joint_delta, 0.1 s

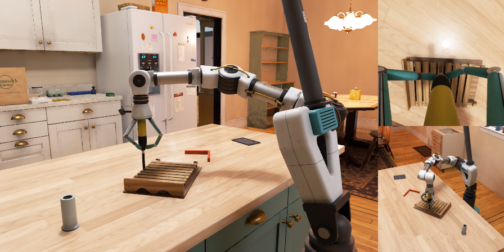R joints 128 -8 -112 46 -58 89 -44, 671 174 107, 0 -1 -100, 5 -100 1, 20, tips 0 -17 166, 16 8 166, -13 7 166. Torso joints 146. Base. Camera -239 854 446, 68 -70 -20, -72 -69 -1

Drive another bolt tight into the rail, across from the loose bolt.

R501499501498501502499485t500520487i473482475m520490485 B500500500
